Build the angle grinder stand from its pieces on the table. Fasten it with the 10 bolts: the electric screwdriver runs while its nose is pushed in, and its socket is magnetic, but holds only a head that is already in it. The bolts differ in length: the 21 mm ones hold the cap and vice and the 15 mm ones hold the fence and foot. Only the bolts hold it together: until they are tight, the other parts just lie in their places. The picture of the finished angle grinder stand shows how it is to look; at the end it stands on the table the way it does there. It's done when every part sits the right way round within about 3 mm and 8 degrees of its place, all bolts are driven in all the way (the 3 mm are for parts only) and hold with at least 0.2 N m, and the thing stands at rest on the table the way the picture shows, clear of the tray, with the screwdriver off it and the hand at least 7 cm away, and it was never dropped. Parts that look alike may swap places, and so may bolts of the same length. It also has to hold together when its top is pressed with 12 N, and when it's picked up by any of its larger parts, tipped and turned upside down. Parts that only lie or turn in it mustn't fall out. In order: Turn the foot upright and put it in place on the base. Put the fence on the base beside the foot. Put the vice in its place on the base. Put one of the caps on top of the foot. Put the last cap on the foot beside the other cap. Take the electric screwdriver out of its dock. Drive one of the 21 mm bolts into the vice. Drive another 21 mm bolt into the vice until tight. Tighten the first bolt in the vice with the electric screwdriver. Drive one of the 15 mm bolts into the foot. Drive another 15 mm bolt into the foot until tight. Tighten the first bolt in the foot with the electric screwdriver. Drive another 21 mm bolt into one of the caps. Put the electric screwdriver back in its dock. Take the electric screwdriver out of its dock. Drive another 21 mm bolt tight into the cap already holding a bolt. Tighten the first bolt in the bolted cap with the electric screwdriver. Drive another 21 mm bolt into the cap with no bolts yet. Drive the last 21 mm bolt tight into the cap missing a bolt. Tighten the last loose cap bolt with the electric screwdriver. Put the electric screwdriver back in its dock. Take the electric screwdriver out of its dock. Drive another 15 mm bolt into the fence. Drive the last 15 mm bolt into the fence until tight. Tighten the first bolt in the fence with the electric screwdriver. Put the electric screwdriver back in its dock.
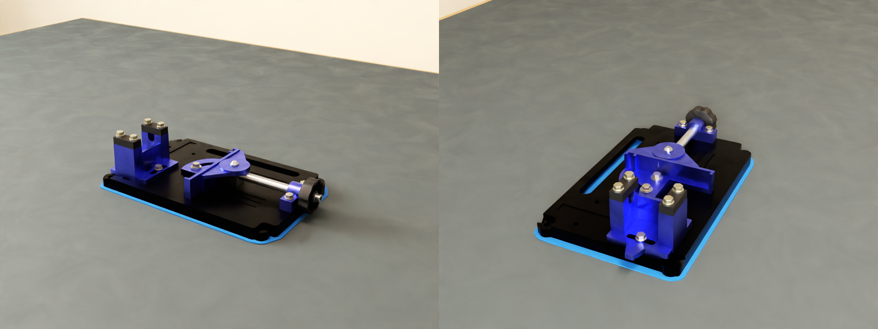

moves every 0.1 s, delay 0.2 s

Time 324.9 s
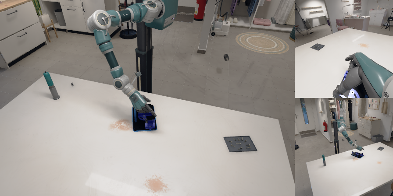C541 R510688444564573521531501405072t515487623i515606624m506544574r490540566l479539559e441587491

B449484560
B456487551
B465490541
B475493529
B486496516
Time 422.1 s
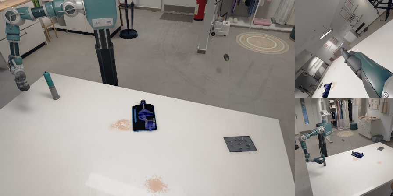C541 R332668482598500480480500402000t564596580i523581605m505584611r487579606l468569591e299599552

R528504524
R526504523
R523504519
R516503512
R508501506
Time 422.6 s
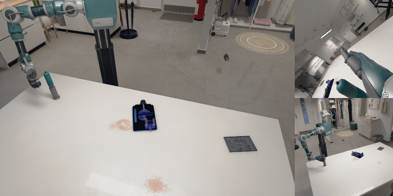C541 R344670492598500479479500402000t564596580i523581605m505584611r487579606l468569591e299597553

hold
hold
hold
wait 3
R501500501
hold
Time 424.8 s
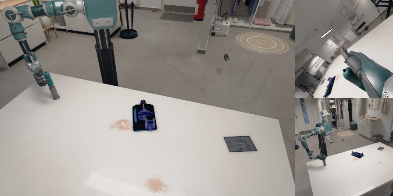C541 R351670497598500480480500402000t564596580i523581605m505584611r487579606l468569591e299597553

R507499506
R505500505
hold
hold
Rl500500499
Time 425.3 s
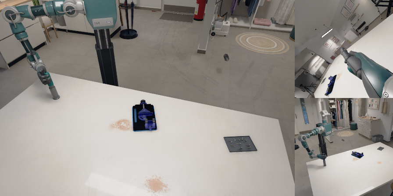C541 R354670500598500480480500402000t564596580i523581605m505584611r487579606l468569592e299597553

hold
Rl500499499
hold
Rt500499501i500496499m500499500
Rt500492508i499481492m500491497r500494498l500499500
Rt491483516i498467480m500468482r501477490l502491497
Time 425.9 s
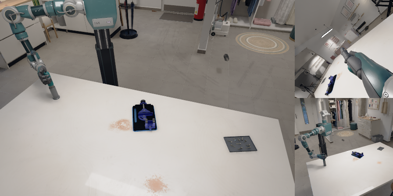C541 R354670501598500480480500402000t564596580i523581605m505584611r487579606l468569591e299597553

Rt478476519i498469465m500460468r502464471l505476486
Rt474479513i498481468m501469463r503468461l507472473
Rt481487506i499494482m500488474r502483468l508478469
Rt492496502r501495483l506491475
R499500504501501500500t496498501i500501495m500500494r500500487l503497477
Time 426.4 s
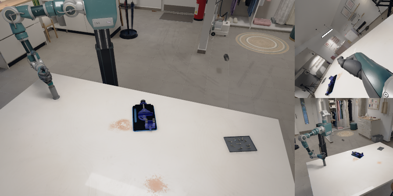C541 R355670500598500480480499402000t540570601i521540570m505541575r490539575l473543576e299597553

Rt498497501i500502494m500500493r500501487l503500477
R500501503t497496500m500501492r500502486
R504501497t497497499i500503493m500501491r500503485l503502477
R507500492m500503491r500504484l503503476
R506497494t496498501i500504492m500503490r500505483l503503475
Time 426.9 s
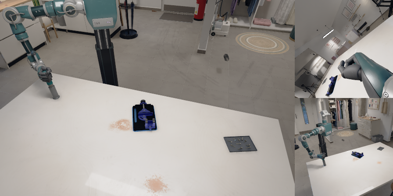C541 R355670500598498480480498402000t536566601i521538568m505537572r490534571l475536572e299597553

R504492498m500504489r500506482l503504474
R502484500i500505492m501504488r500507481l504505474
R501478501i500506491m501505488
R502472501t497498502m501506487r501507480l503508474
R503467501i500506491m500506486l503506474
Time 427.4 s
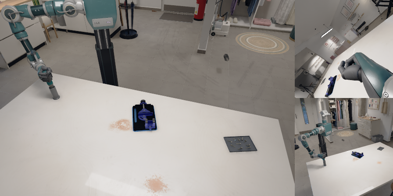C541 R356667497598500479479500402000t535565600i520539568m505537571r490533570l477534570e299592553

R503463500l503507475
R503462500t497498502r500507480
R503465501m500506486r500507479l503507475
R502469501t498499502
R502475501m500506485l503507475e503481505
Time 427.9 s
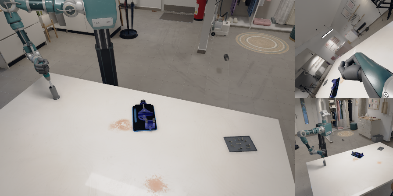C541 R357650497598501479479500402000t535565601i520539567m505537571r491533569l477533570e301575552

R500482501t498499502i500506491
R500490502r501507478
R500496502m500506485l503507475
hold
hold
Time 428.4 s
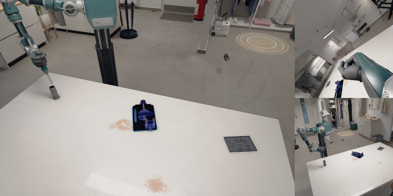C541 R357641497598499479479500402000t535565602i520539567m506536570r491532569l478533570e302568554

Rt498500501
Rr500507478
Rt498500500m500506484
Ri499506490
hold
hold
Rl502506475
hold
hold
Rt498500500
Rl502506475
hold
Rl501506475
hold
Rt499499500
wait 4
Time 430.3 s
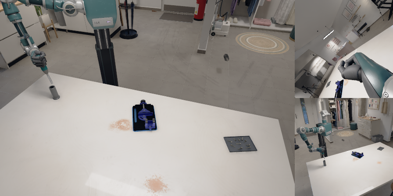C541 R357641497598499479479500402000t536565602i520539567m505535570r491532569l477532570e302568554

Ri500506490r500508478
hold
hold
hold
Rt498499501
hold
hold
Rt498499502
Rm499506484
hold
hold
hold
hold
Rt498500500i499506489
hold
Rl501507476
Rm500506485l500508475
Rl501507476
hold
Rt498500500l502506476
Rl502507476
hold
Rm500507485
hold
hold
hold
hold
hold
hold
Rr501508478
hold
hold
hold
Rl501507476
hold
Rm500507486
Rt498501500
Rr500508478
hold
Rt498500500
hold
hold
Ri499506490
hold
hold
hold
hold
hold
hold
hold
hold
hold
hold
hold
hold
hold
Rt498499500
hold
hold
hold
Rt498499501
hold
Rt498499502
hold
hold
hold
Rt498500501
hold
Rt498500500
hold
hold
hold
Rt498500500
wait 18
Ri500506490l502507476
hold
hold
hold
Rr499508478
hold
hold
hold
Rt499501501r500508478
Rl501507476
Ri499506490
hold
Rt498501499
hold
hold
Rt498501499
Rr501508478
hold
Rt498500499
hold
hold
hold
Rt498499501
hold
hold
Rt498499502m500507487
hold
Rr500508478
hold
hold
Rm499507486
hold
hold
Rt498500500
hold
hold
Rt498501500
Rm500506485
hold
hold
hold
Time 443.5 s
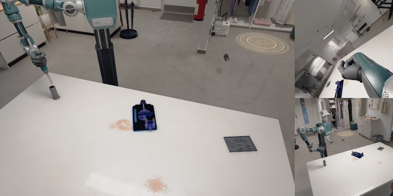C541 R357641497598499479479500402000t536565601i520539567m505536570r491532569l477532570e302568554

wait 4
Rm500506485
R501498501
R501494501
R501489501t497500500
R502486501
R502487501500500501500
R501492501
hold
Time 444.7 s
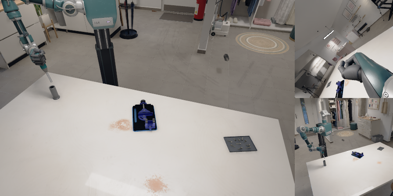C541 R357636497598499479479500402000t536565601i520539567m505536570r491532569l477532570e303564554

hold
R501499501t498500501
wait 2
B502501502
B506505506
B512510512
B519515518
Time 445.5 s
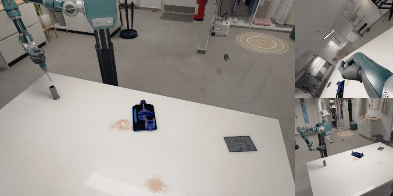C541 R357636497598499480480499402000t536565602i520539567m505536570r491532569l477532570e304563553

R504499499t498501499 B526519525
B532524531
B537529536
B541533540
Rt498500500 B546537544
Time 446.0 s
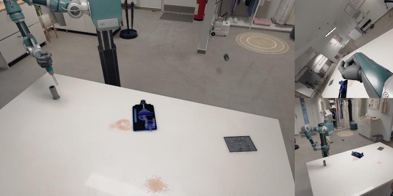C541 R377636483599499487487499401000t536565601i520539567m505536570r491532569l477532570e322563533

B549540549
B553543552
Ri500506490 B555546555
B557548557
B558549559
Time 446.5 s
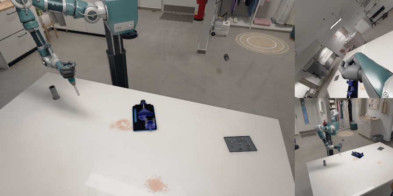C541 R422636460600499504504499400000t536565601i520539567m505536570r491532568l477532570e361563498

B559549559
B559549559
Rt498500501 B559548558
B557547557
B555546555
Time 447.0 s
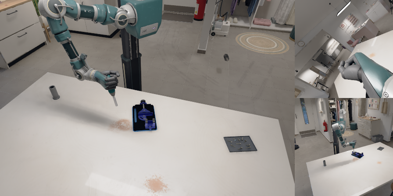C541 R483636442597499525525500403000t536565601i520539567m505536570r491532568l477532570e415563467

B552544552
B550540549
Rm500506485 B546536545
Rl501506476 B541533541
Rl501507476 B536529536
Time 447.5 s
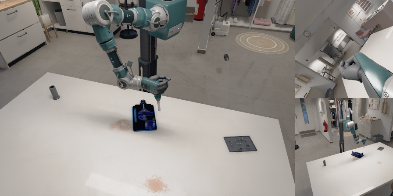C541 R539636437591499542542500409000t536565602i520539567m505536570r491532568l477532570e466563449

Rl501506476 B531524530
Rl501508475 B526519525
Rl501508477 B519515519
Rl501508475 B513510513
Rt499500499l501508477 B506505506
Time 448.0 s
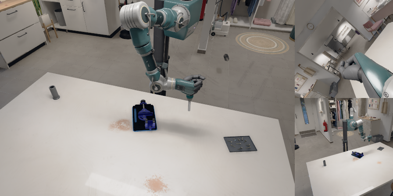C541 R573636439585499552552500415000t536565602i520539567m506535570r491532568l477532569e497563443

Rl501508475
Rl501508477
Rl501508475
Ri499506490l501508477
Rt498500501l501508475
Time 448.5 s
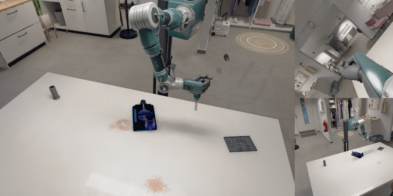C541 R577636440584499553553500415000t536566601i520539567m506535570r491532568l477532569e500563443

Rl501508477
Rl501508475
Rt498500501l501508477
Rl501508475
Rl501508477
Rl501508475
Rl501508477
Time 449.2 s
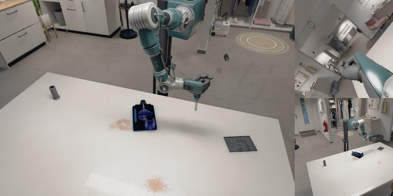C541 R578636440584499554554500416000t536565602i520539567m506535569r491532568l477532569e500563443

Rl500508475
Rl501508477
Rl501508475
Rl501509477
Rl501508475
Rl501509477
Rl500508475
Rl501509477
Rl500508475
Rt498500500l501509477
Rl500508475
Rl501509477
Rl500508475
Rl501509477
Rm500507486l501508475
Ri500506491l501509477
Rl500508475
Rl501509477
Rl500508475
Rl501509477
Rl500508475
Rl501509477
Rl500508475
Rl501509477
Rl500508475
Rl501509477
Rl501509475
Rl501509477
Rt498501500l500508475
Rl501509476
R500495501l500509475
R500490501l501509477
R505487498l500509475
R511486495l501509477
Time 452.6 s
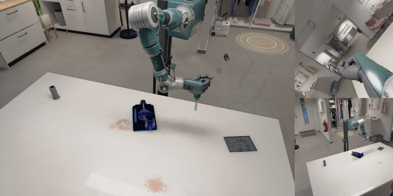C541 R578634439584499553553500415000t536566602i520539567m506535570r491532568l477532569e500562444

R520485490l500509475
R527483486t497500499l500509477
R536482482m499507486l500509475
R542482479l501509477
R545485476l500509475
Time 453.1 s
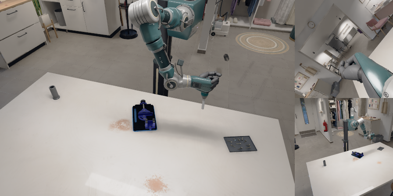C541 R589627433584499554554499416000t536566601i520539567m505535570r491531568l477532569e500560445

R545488475t498500501l501509477
R547492477l500509475
R549495479499501501500l501509477
R550499482497502501500t498500501m500507486l500509475
R550503484495505502500l500509477
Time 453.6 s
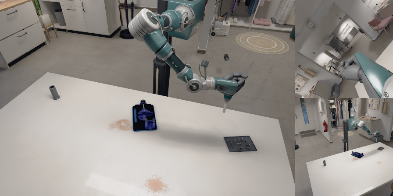C541 R613622421584499554554499416000t536565601i520539567m505536570r491531568l477532569e499576439

R548507487494509502500l500509476
R547508490493512502500
R542508494494512501500
R530507494497512501500e528607531
R518507492499511501500t498501500e532601542
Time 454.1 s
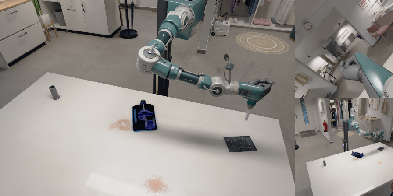C541 R637625413591504542542492410000t536565602i520539567m505536570r491531568l477531569e506617439

R512508490500512501500e537580542
R515507488501513499500
R517508481504516498500l501509477
R517509475508517498500l501509476
R514510473510517498500l501509477
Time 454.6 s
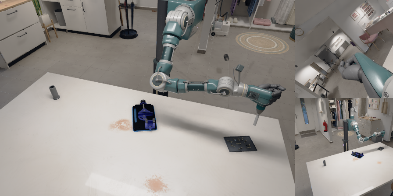C541 R646630405598502521521493403000t536565602i520539567m505536570r491531568l477531569e526657459

R509509472512516497500t498502499l500509476
R504509471514514497500
R500510470515513496500
R498513470516511496500
R496517471516510496500
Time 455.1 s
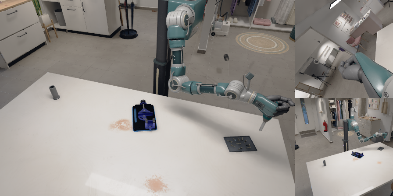C541 R650635389600495495496515401000t536565602i520539567m505536570r491531568l478531568e551667472

R494518472517509496500l501510477
R492520473518507495500l501510476
R491520474518506494500l501510477e512493492
R489523475518505495500t498502498l500509476
R488526477518504495500
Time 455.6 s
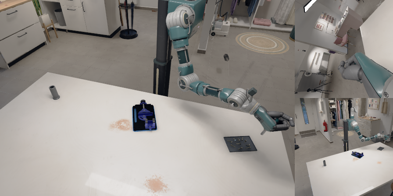C541 R646646373597489480487544411000t536565602i520539567m505536570r491531568l478531568e562665473

R487530479519503494500
R487532479519502493500m500506485
R488535481519501493500t499501500
R488536483518501493500
R488540487518500493500r499509479
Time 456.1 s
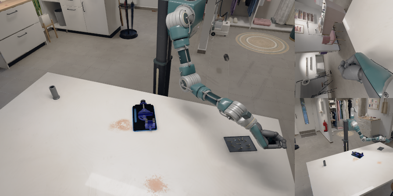C541 R640662361595485472490571431000t536566601i520539567m505536570r491531568l478531568e563662467

R487542490518499493500
R485542496517499493500
R482541502515499494500
R482535507510499496500
R486525508506499498500l501510477
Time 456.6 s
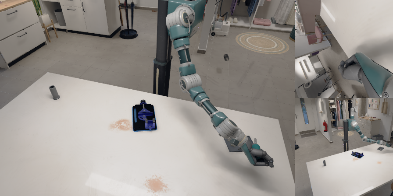C541 R633683356593482468502589454000t536565601i520539567m505536570r491530567l478531568e561659462

R492517507t498501500
R497513504502500501500
R499509503r500509479
R500503501l500510476
Rl500510477
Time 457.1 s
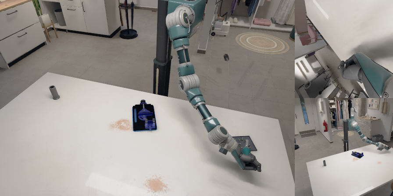C541 R629694358593482468504591459000t536565601i520539567m505536570r491530567l478531568e560659462

hold
hold
R500498502501500500500l500510476
Rl500510477
hold
hold
hold
Rt498502500l500510476
Rl500510477
hold
hold
hold
Rl500510476
Rl500510477
Rt498502498
hold
hold
Rt498502499l500510476
Rl500510477
hold
hold
Rr499509479
Rl500510476
Rl500510477
hold
hold
hold
hold
Rl500510476
Rt498502500l500510477
Rr500509479
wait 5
R498499501t498502498l500510476
R495499501l500510477
R494499501
